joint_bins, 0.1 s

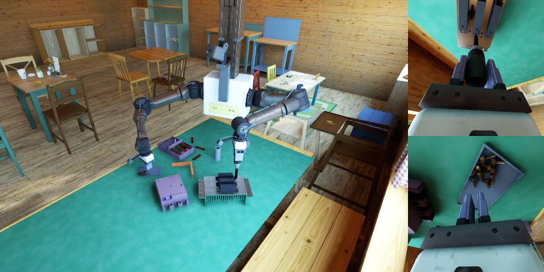R joints 74 52 -93 87 83 -76 -120, 542 -341 60, -5 2 -100, -39 -92 0, 10. L joints 120 38 -123 99 111 -74 -16, 537 216 289, 0 0 -100, -92 -39 0, 37. Torso joints 303. Base. Camera 1535 409 1024, -80 -30 -53, -36 93 0

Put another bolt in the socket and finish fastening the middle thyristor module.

126 127 128 127 126 131 129 27 127 129 128 129 126 130 129 1 128 128 128 128
